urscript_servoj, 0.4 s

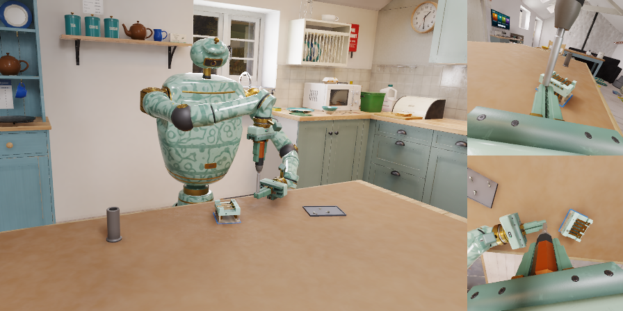R joints 94 2 -75 80 130 -132 105, 489 36 223, -2 -2 -100, 33 -94 1, 29. L joints 31 36 -49 93 142 -36 92, 489 41 75, 32 -94 -8, -95 -32 0, 3. Torso joints 277. Base. Camera 1618 -724 549, -84 49 -23, 49 87 4
servoj([1.6341, 0.0398, -1.3030, 1.3886, 2.2720, -2.3051, 1.8296]) # right
rq_move(187) # right
servoj([0.5375, 0.6218, -0.8512, 1.6250, 2.4744, -0.6226, 1.6110]) # left
rq_move(249) # left
set_torso([0.277])
set_base([0.000, 0.000, 0.0000])

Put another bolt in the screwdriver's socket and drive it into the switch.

servoj([1.6406, 0.0406, -1.3049, 1.3911, 2.2804, -2.3024, 1.8329]) # right
rq_move(211) # right
servoj([0.4695, 0.5527, -0.7486, 1.5762, 2.5361, -0.7241, 1.5439]) # left
rq_move(245) # left
set_base([0.000, 0.000, 0.0001])
